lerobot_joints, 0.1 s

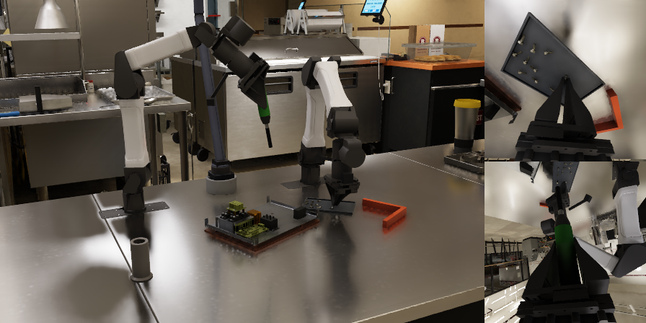R joints 61 -1 72 60 84 -4, 233 39 1072, 27 70 -66, -93 37 1, 30. L joints 13 8 121 51 90 2, 296 242 775, 0 0 -100, 20 98 0, 7. Camera 1538 -589 1307, -89 38 -26, 40 92 -2
{"right_j1.pos": 60.8, "right_j2.pos": -1.3, "right_j3.pos": 72.3, "right_j4.pos": 60.5, "right_j5.pos": 84.0, "right_j6.pos": -4.2, "right_grip.pos": 41, "left_j1.pos": 13.3, "left_j2.pos": 8.2, "left_j3.pos": 120.6, "left_j4.pos": 51.0, "left_j5.pos": 89.8, "left_j6.pos": 1.8, "left_grip.pos": 9}

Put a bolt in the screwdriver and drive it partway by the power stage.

{"right_j1.pos": 60.8, "right_j2.pos": -1.3, "right_j3.pos": 72.3, "right_j4.pos": 60.5, "right_j5.pos": 84.0, "right_j6.pos": -4.2, "right_grip.pos": 27, "left_j1.pos": 13.3, "left_j2.pos": 8.2, "left_j3.pos": 120.6, "left_j4.pos": 51.0, "left_j5.pos": 89.9, "left_j6.pos": 1.8, "left_grip.pos": 6}
